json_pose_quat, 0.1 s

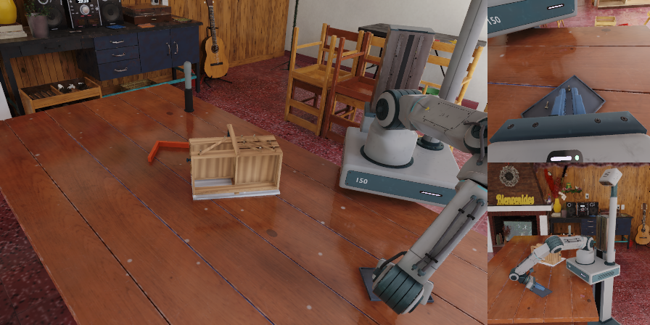R 469 48 32, -76 29 -58, 35 94 0, 11. Base. Camera 1136 -188 679, -83 -22 -52, -29 96 4
{"arm": {"position": [0.469, 0.048, 0.032], "rotation": [0.452, -0.159, -0.874, -0.081], "gripper": 0.011}, "base": [0.000, 0.000, 0.000]}

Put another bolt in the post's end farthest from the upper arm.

{"arm": {"position": [0.457, 0.054, 0.022], "rotation": [0.453, -0.146, -0.876, -0.074]}}
